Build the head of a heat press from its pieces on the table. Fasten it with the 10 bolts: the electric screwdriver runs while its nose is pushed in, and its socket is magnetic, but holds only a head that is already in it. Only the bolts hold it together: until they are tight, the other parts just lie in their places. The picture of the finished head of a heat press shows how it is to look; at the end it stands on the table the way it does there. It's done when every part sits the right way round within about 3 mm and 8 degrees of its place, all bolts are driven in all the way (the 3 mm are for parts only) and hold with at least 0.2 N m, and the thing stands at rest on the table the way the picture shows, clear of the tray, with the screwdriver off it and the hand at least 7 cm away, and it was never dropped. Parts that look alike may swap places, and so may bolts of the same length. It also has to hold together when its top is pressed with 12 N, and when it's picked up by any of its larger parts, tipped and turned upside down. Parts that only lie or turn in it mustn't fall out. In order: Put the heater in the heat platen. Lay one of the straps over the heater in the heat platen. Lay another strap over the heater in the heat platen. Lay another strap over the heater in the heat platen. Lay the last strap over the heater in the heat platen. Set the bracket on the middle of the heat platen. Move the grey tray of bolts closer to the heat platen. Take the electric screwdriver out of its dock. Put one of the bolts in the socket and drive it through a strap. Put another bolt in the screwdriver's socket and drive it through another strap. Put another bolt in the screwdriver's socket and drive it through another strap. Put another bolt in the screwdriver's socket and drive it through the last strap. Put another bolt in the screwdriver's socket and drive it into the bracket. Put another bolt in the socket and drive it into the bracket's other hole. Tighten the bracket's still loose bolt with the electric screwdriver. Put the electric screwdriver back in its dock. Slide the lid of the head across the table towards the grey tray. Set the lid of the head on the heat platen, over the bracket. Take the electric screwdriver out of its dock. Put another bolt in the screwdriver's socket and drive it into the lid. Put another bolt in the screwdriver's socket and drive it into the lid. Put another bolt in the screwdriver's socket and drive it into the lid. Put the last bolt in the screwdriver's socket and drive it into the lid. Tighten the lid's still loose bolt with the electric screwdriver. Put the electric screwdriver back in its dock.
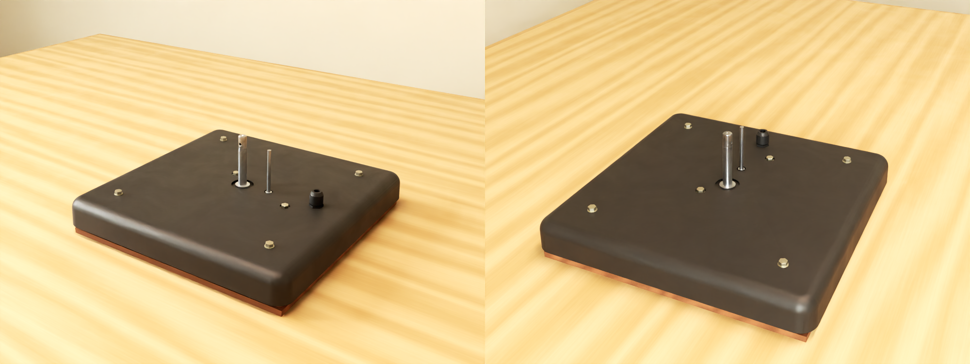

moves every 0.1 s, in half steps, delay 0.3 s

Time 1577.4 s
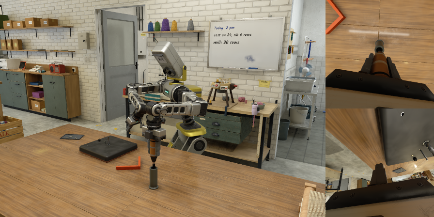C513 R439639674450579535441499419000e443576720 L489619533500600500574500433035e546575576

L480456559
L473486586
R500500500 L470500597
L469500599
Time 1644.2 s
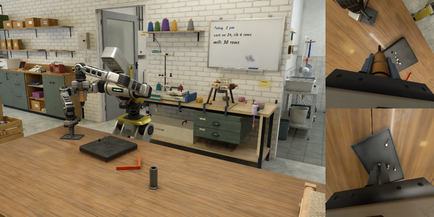C513 R331663709500600499470499404003e302589772 L366587675500600500600500501035e434553670

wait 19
R497498499
R499480498
R501460497499500498500
R509446491496502491500
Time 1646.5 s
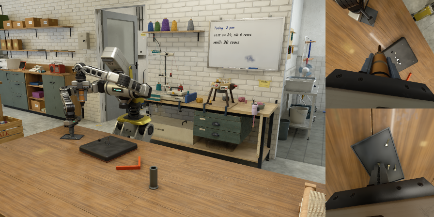C513 R331663709500600499470499404003e302589772 L366587674500600500600500501035e434553670

R517448483492504482500
R524466476488504475500
R530484470486504469500
R534492469484506466500e500510509
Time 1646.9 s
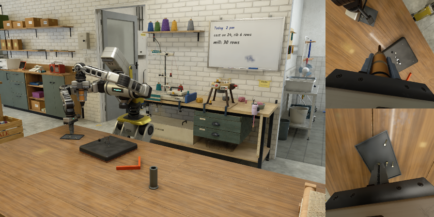C513 R332657708501600499470499405003e301587774 L366587674500600500600500501035e434553670

R536492468484506466500
R534490469485506467500
R532492470485506467500
R530490469482506466500
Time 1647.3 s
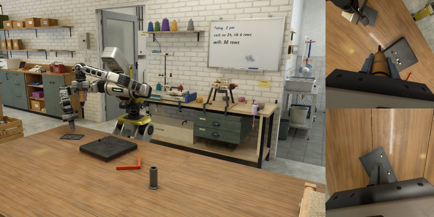C513 R338650702521597489467497406003e301588776 L365587674500600500600500501035e435552670

R532490470482506466500
R532490470485506467500
R532488470485506467500
R531488468484506466500
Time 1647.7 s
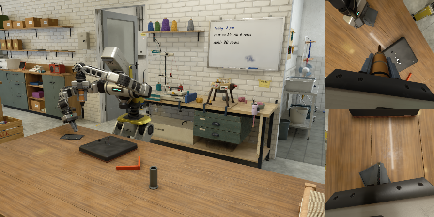C513 R346648695547584475461494408003e301593778 L365587674500600500600500501035e435552670

R531488468482506466500
R530486470483506468500
R529486471485506467500
R528486469485504467500
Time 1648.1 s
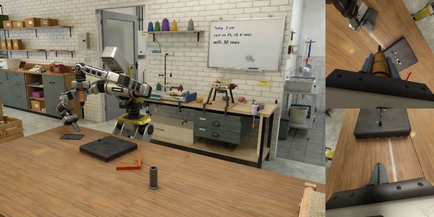C513 R353645688565566463455495411003e303600778 L365587674500600500600500501035e435552670

R528486469485504467500 L500502500
R528486469484506466500 L501514502
R526486470485506467500 L501526502
R520488477488506475500e522534490 L500534500e507512492
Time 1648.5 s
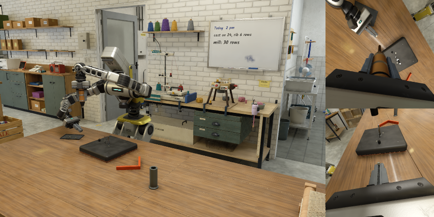C513 R358643682576546454451496413003e306609777 L365587674500600500600500501035e435552670

R515492484492504482500 L500538500
R507496492 L500534500
L500524500
L498512501
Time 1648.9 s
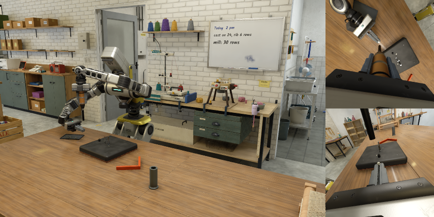C513 R365639675583519447446499416003e312619775 L366593674500600500600500502035e435555668

hold
hold
hold
hold
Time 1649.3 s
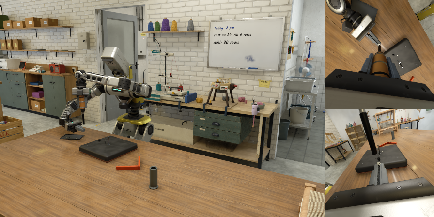C513 R365639673583515446446499416003e313620774 L365599675500600500600500501035e436557667

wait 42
L500506500
L498518501
L498524501
L498522501
L500516500
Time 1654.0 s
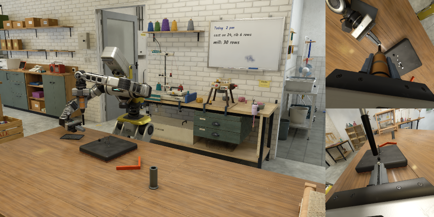C513 R366639674583515446446499416003e313620774 L365600675500600500600500501035e436558667

L500508500
L500504500
L500506500
L500506500
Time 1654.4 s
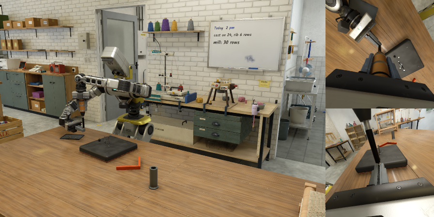C513 R366639674583515446446499416003e313620774 L365605675500600500600500501035e436560666

L501504502
L501504502
L501506502
R500496500497500499500 L500506500
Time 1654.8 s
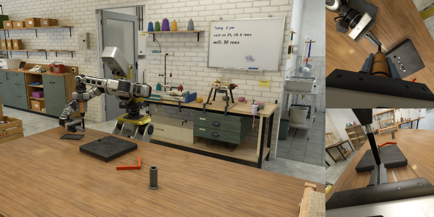C513 R365639674583515446446499416003e313620774 L365606674500600500600500501035e436561666

hold
R502494499499500498500
hold
hold
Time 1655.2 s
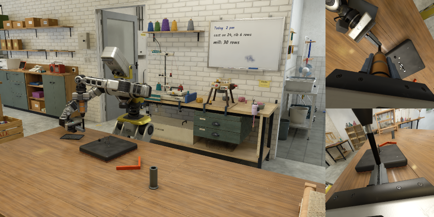C513 R365639674583515446446499416003e313620774 L365607675500600500600500501035e436561666

hold
hold
R500496500
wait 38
R500498500499500498515 L499502503
R500498500499500498511 L499500503
L501498502
L503494501
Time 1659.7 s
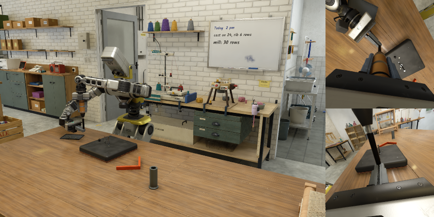C513 R366639674583515446446499416003e313621774 L365606674500600500600500502035e436561666

L501492502
hold
L500486500
L499470498
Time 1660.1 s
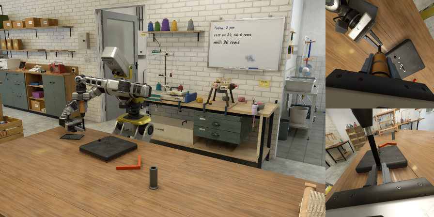C513 R366638673583514446446499416014e313621774 L365606675500600500600500502035e436561666

R492498506 L511466486e512480501
R478496515501500502500 L531478463
R466498522503500507500 L549494444
R457504527509500515500 L557506434
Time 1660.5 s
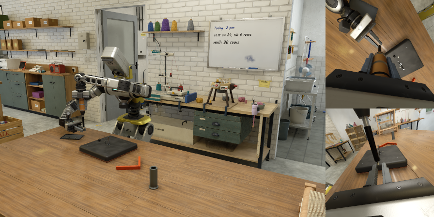C513 R365639674583514446446499416014e313621774 L365602674500600500600500501035e435560666

R461508529513498523500 L560510430
R472512524515498528500 L561512427e560508481
R479514521518498529504 L561512427
R478512519518498529500 L563512427
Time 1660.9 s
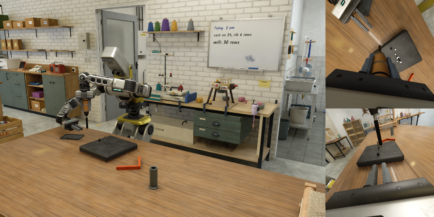C513 R357639679581523447446499416014e310617779 L376602662500600500600500501035e445560662

R478512519518498529497 L562514425
R478512519519498531500 L562514425
R481512520519498531500 L562512425
R481512520516498530500 L559510424e537506498
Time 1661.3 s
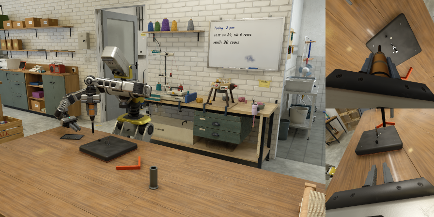C513 R352642683574547453447498415017e305607781 L390605645500600500600500501035e458563659

R479512521516498530500 L559512424
R477512522518498529500 L561512427
R477510522519498531500 L561512432
R479508521519498531500 L553510433
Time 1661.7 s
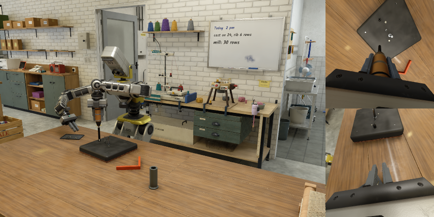C513 R348644688561569461449497414015e303599780 L403608628500600500600500501035e467566657

R477508522518498529500e496468482 L538518449
R477508522518498529500 L519528474e504508500
R474506521519498531500 L506524493
R476504520517498532500 L500508500
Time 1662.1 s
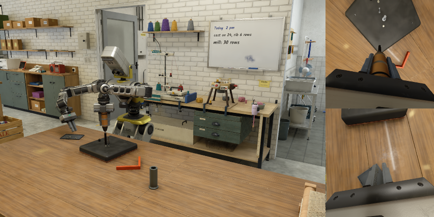C513 R343647692544586473451498413015e302593778 L416612613500600500600500502035e472568657

R477508522518498529500
R474506521518498529500
R474512521518498529500
R475520518514498526500
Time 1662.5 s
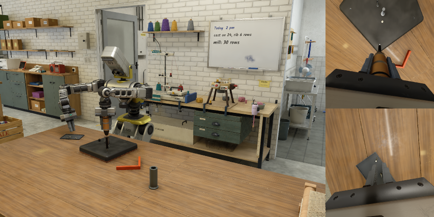C513 R337648697522596486452498412015e302586773 L417616611500600500600500501035e473570657

R482528513511500519500
R494534505
R501528502
R501514502
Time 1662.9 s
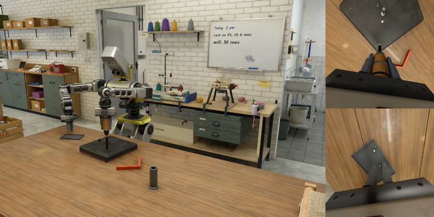C513 R332651701504600497454499411015e303584768 L417616611500600500600500501035e473570657

hold
hold
hold
hold
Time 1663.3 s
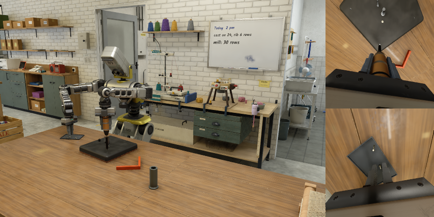C513 R331657702500600499453500412015e303586767 L417616611500600500600500501035e473570657

hold
hold
hold
hold
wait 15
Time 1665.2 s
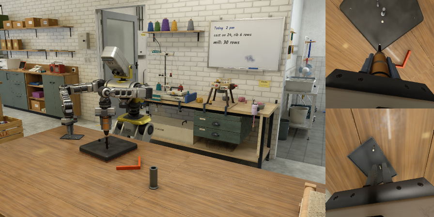C513 R331657702500600499453499412015e303586767 L417616611500600500600500501035e473570657

hold
hold
hold
hold
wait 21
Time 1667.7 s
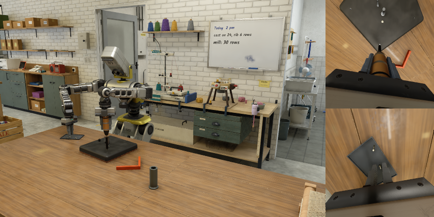C513 R331657702500600499453499412015e303586767 L417616611500600500600500501035e473570657

hold
hold
hold
hold
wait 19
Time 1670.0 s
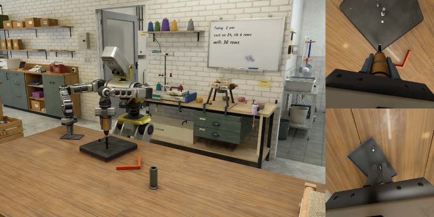C513 R331657702500600499453499412015e303586767 L417616611500600500600500501035e473570657

hold
hold
hold
hold
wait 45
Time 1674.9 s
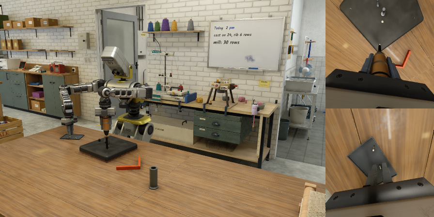C513 R331657702500600499453499412015e303586767 L417616611500600500600500501035e473570657

hold
hold
hold
hold
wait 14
